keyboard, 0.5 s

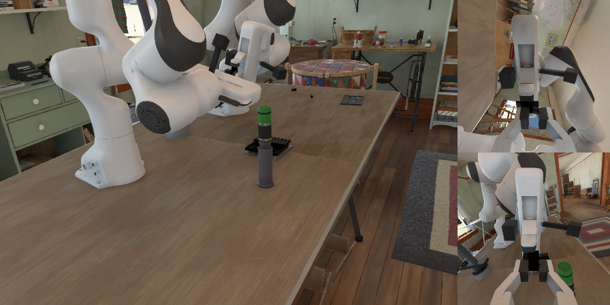R -5 171 866, 51 -8 86, 84 26 -48, 12. L 5 160 890, -50 4 -87, 20 -97 -16, 11. Camera 1251, -2 39 92, 100 6 0

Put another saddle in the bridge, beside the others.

R> z15 L> x3
